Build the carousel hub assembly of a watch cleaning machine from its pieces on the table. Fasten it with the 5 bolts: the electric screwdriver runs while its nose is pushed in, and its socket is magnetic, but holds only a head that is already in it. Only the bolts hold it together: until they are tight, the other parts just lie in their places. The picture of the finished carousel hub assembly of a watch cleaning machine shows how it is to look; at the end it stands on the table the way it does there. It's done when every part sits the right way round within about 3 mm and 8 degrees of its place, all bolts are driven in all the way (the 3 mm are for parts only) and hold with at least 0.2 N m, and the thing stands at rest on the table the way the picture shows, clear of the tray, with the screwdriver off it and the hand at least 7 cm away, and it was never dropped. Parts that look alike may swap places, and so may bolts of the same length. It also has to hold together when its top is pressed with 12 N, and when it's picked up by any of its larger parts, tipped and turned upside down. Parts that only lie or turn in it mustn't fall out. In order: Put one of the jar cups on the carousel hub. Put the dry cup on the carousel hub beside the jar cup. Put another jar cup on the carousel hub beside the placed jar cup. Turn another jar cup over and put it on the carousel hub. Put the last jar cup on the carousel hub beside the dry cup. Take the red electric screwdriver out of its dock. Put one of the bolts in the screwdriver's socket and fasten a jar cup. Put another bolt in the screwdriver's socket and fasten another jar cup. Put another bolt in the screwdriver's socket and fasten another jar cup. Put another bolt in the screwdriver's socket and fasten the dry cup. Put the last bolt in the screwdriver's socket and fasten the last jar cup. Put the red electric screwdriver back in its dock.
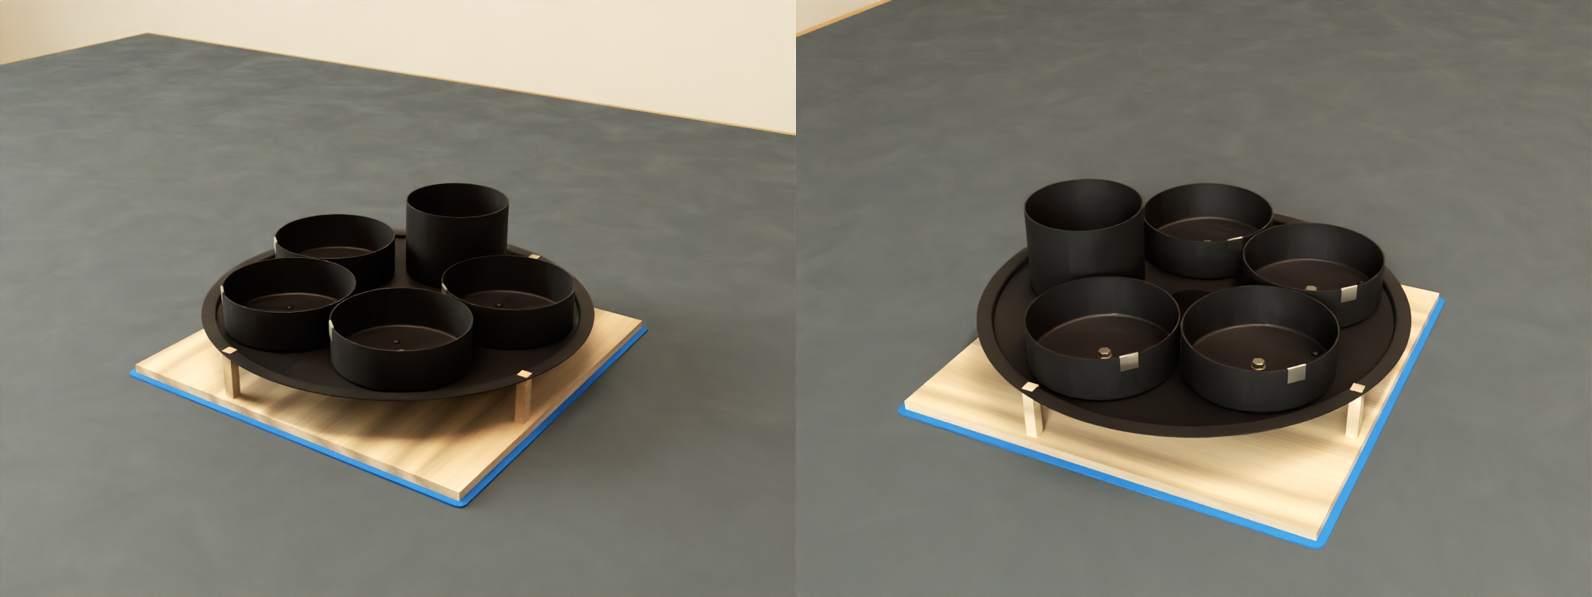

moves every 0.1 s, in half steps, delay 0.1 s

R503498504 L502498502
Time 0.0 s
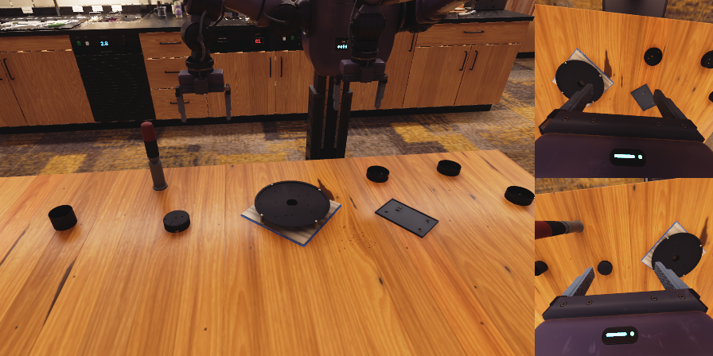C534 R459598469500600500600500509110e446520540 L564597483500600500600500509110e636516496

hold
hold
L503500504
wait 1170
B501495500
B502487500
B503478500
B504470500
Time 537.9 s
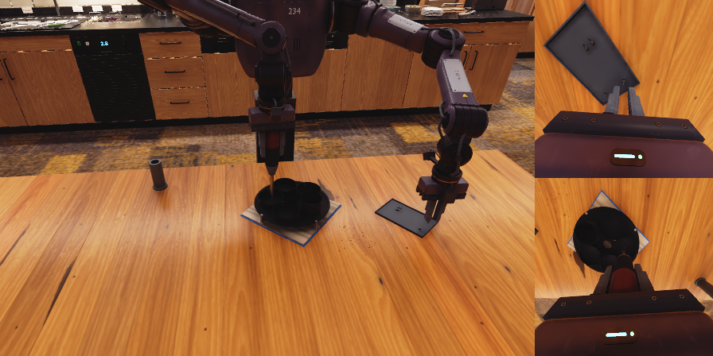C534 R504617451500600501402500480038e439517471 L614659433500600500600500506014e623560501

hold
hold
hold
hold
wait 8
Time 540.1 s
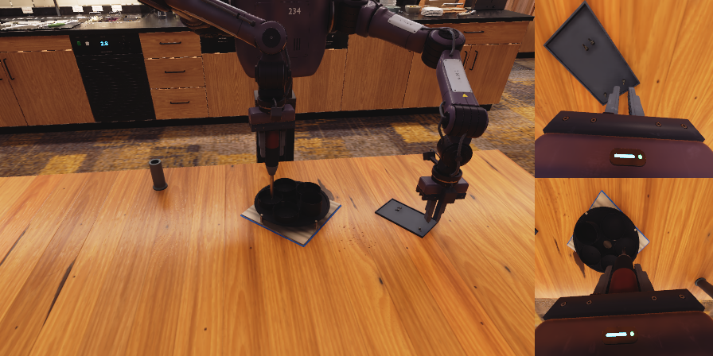C534 R504617451500600501402500480038e439517471 L614659434500600500600500506014e623560501

R492506503 L497500519500492500500
R493506505 L497506519500492500506
R495504505 L496514515500494500500
R496504503 L495518509500496500500
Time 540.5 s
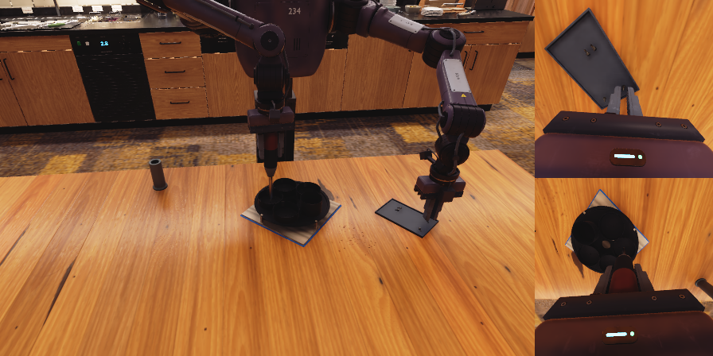C534 R503618452500600501402500480038e438517471 L614661436500600500599500511010e624560503

R498504500 L497516505
R498504500 L498508502
R498502502 L498504502
R498500502
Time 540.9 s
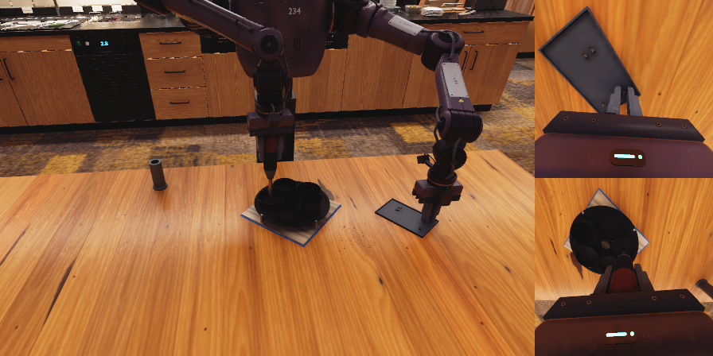C534 R503620451500600501402500480038e438518471 L614664437500600500599500512010e624562503

hold
hold
R496496503 L499498504500500500489
hold
R498496502498500500500
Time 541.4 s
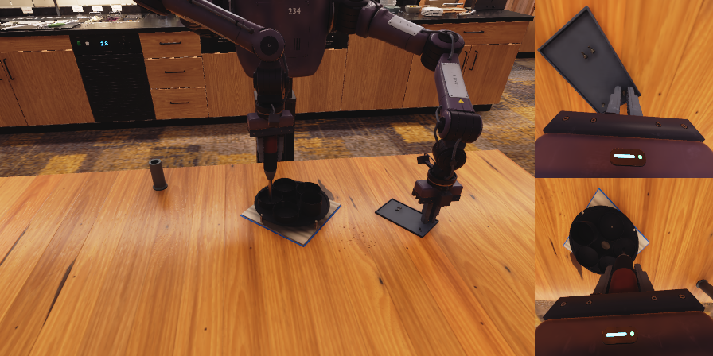C534 R503620451500600501402500480038e438519471 L614664437500600500599500512010e624562503

hold
hold
hold
hold
hold
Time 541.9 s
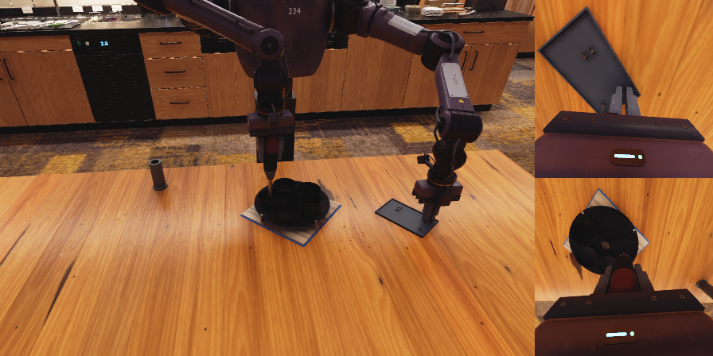C534 R503620451500600500402500480038e438518471 L614664437500600500599500512006e624562504

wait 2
L496498503
L495496505
L493496507
L491496509
L491496509
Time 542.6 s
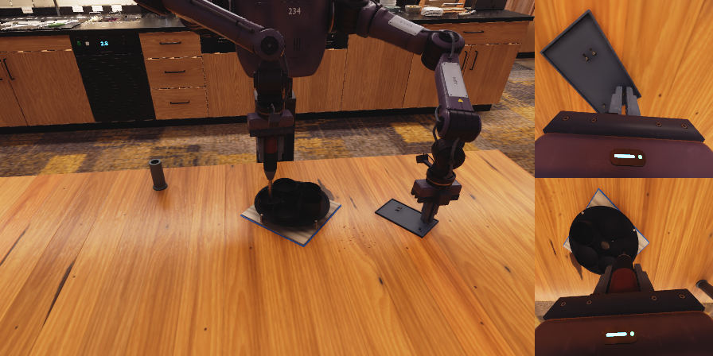C534 R503620451499600500402500480038e438518471 L613664438500600500599500512006e624562504

L491498509
L491500509500500500515
L495500507500500500504
hold
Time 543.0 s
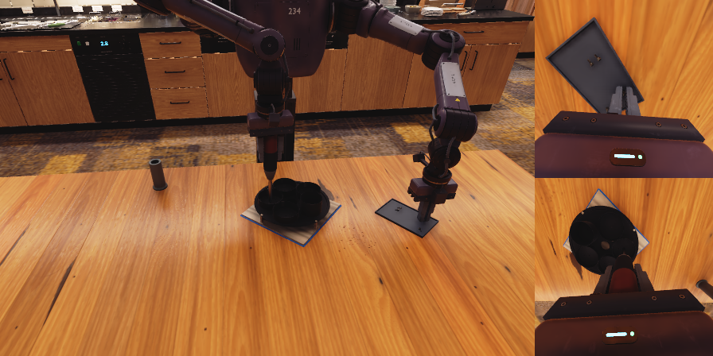C534 R503620451500600500402500480038e438518471 L611664439499600500599501512006e625562505

hold
hold
hold
hold
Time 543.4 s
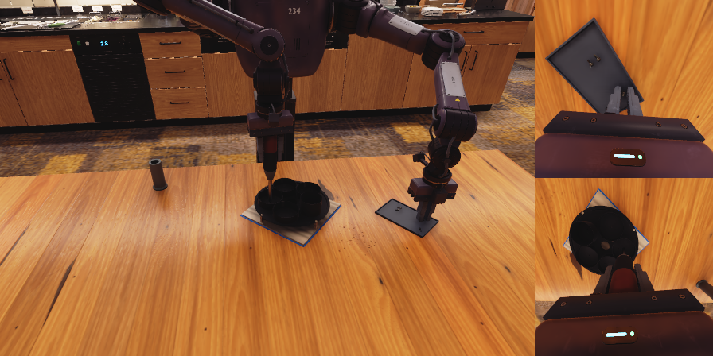C534 R503620451500600500402500480038e438518471 L612664439500600500599500512010e625562505

L497494496
L499492490
L498494486
L498498488
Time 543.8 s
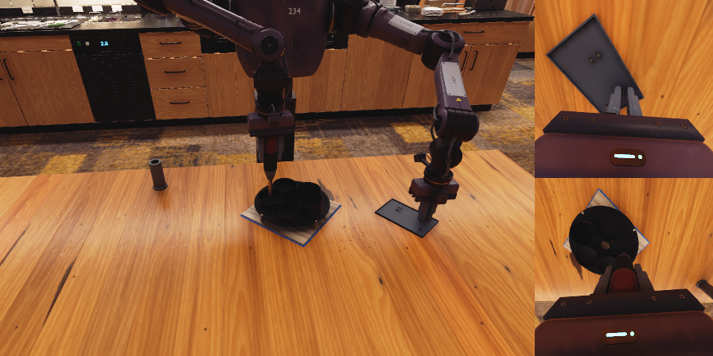C534 R503620451500600500402500480038e438518471 L612663438499600500599501512010e624562504

L499498494
L500498500
hold
hold
hold
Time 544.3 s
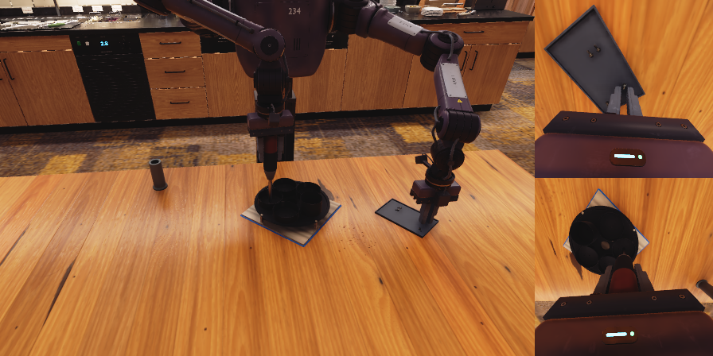C534 R503620451499600500402500480038e438518471 L612663436499600500599501512010e623562503

hold
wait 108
L498498502498502500500e497494492
L496498503498504500500
hold
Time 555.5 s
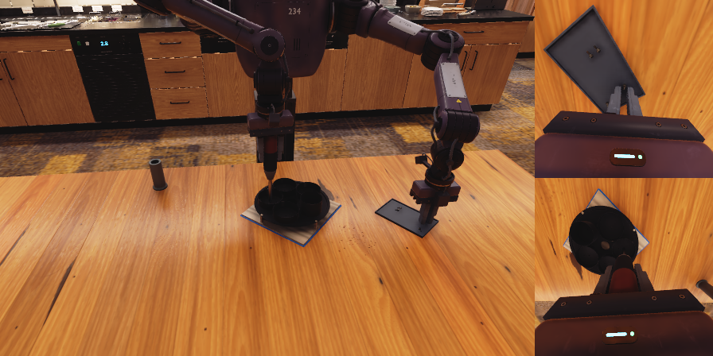C534 R503620451499600500402500480038e438519471 L612664436499600499599501511010e623562503

L496500503
L498502502500500498490
hold
hold
